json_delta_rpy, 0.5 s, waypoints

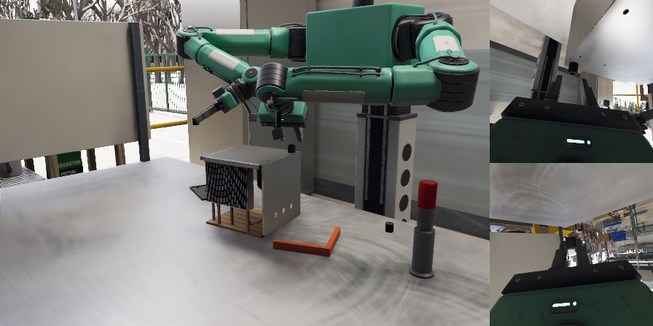R 555 -240 255, 73 -46 -50, 53 85 0, 19. L 504 96 232, -65 -33 -69, 45 -89 0, 36. Camera 1343 864 438, -64 -73 -24, -75 67 -3

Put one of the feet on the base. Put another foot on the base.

{"right": {"position": {"x": -18.4, "y": 108.2, "z": -10.8}, "rotation": {"roll": 0.0, "pitch": 0.5, "yaw": 0.1}, "grip": 0.00}, "left": {"position": {"x": -11.3, "y": 57.9, "z": 16.5}, "rotation": {"roll": 1.2, "pitch": -4.4, "yaw": -2.4}}}
